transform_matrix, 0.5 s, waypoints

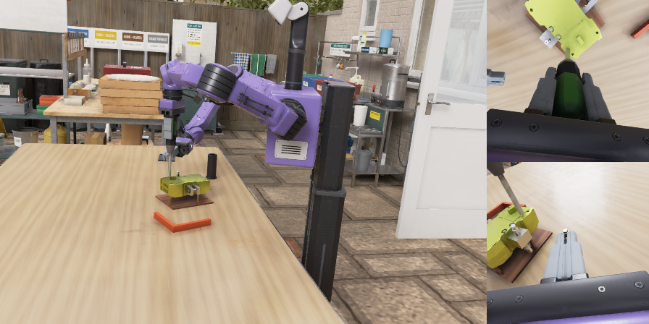R 507 -38 871, 33 90 -29, 94 -34 0, 2. L 457 131 995, 1 0 -100, 26 96 1, 32. Base. Camera 132 1656 1320, 4 -97 -25, -100 -6 7
right matrix: 0.102 0.939 0.327 0.507 0.268 -0.343 0.900 -0.038 0.958 -0.004 -0.287 0.871; gripper: 0.002
left matrix: -0.965 0.263 0.006 0.457 0.263 0.965 0.004 0.131 -0.005 0.005 -1.000 0.995; gripper: 0.032
base: 0.000 0.000 0.000

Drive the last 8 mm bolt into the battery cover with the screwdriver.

right matrix: 0.102 0.940 0.327 0.507 0.269 -0.342 0.900 -0.038 0.958 -0.004 -0.287 0.871; gripper: 0.003
left matrix: -0.965 0.263 0.007 0.457 0.263 0.965 0.002 0.131 -0.006 0.003 -1.000 0.993; gripper: 0.026
